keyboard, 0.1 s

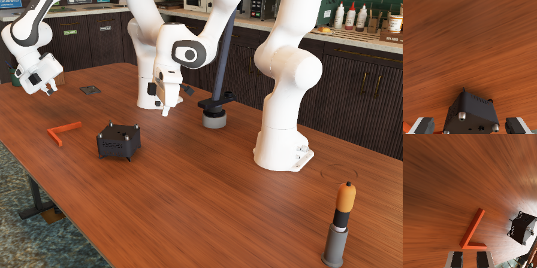R -602 475 1398, 54 82 -20, 79 -57 -22, 15. L -133 454 1167, -16 99 -6, 35 0 -94, 80. Camera 1368, 1 43 90, 100 -1 0

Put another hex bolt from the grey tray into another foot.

R> a7 f2 w18 i3 e2 l1
